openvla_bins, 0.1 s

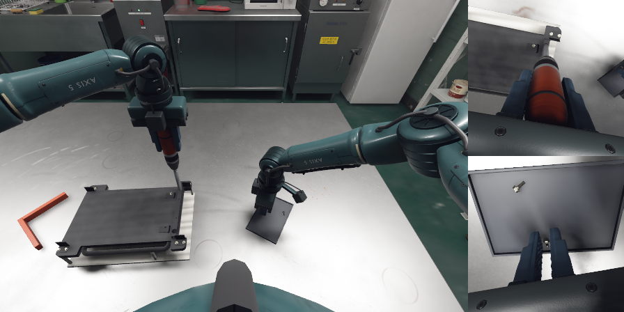R 93 163 690, -3 71 71, -35 65 -67, 11. L -158 -25 543, 0 72 70, 100 -2 2, 34. Base. Head 0 44. Camera 1371, 0 -72 -69

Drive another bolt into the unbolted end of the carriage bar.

128 128 128 128 128 128 25 128 128 129 128 128 128 56 128 128 128 128 128
